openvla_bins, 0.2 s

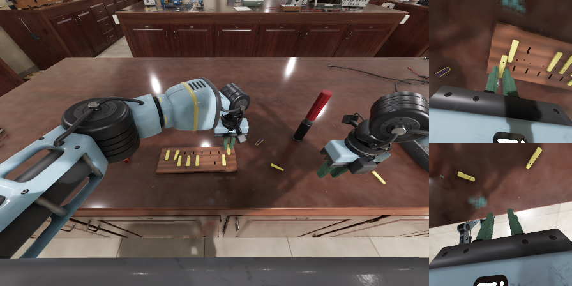R 329 87 422, 0 64 77, 100 -1 1, 30. L 54 10 575, 0 64 77, -100 2 -2, 12. Base. Head 0 50. Camera 502, 0 -64 -77

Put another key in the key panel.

128 128 128 128 128 128 70 128 132 132 128 128 128 21 128 128 128 128 128
